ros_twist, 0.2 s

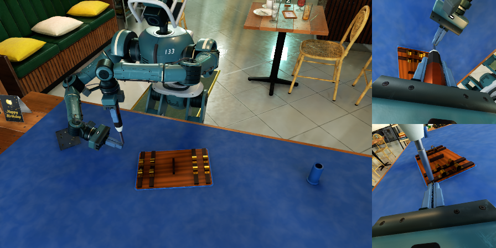R 487 -52 826, -9 94 -34, 100 9 -1, 2. L 485 -35 991, 0 0 -100, -94 -33 0, 30. Base. Camera 1201 518 1663, -72 -26 -64, -32 95 -3

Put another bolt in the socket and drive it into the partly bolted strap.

right_twist: {linear: {x: -0.004, y: 0.017, z: 0.002}, angular: {x: 0.00, y: 0.00, z: 0.00}}
right_gripper: {position: 0.000}
left_twist: {linear: {x: 0.000, y: 0.000, z: 0.000}, angular: {x: 0.00, y: 0.00, z: 0.00}}
left_gripper: {position: 0.000}
cmd_vel: {linear: {x: 0.000, y: 0.000}, angular: {z: 0.00}}
